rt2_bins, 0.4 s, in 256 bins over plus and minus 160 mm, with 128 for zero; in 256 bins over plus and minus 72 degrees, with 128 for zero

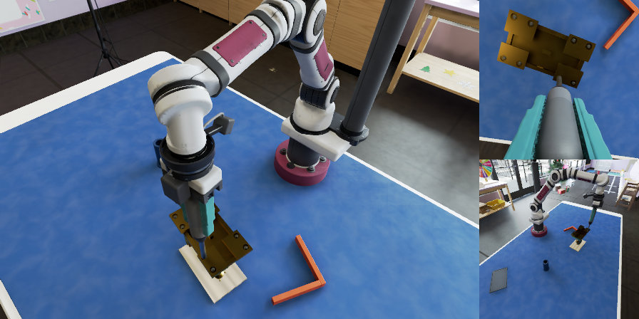R 468 67 284, 1 2 -100, -9 100 2, 33. Camera 628 296 724, -51 -46 -73, -68 73 2

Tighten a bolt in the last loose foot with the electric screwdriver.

0 128 128 127 128 128 128 181
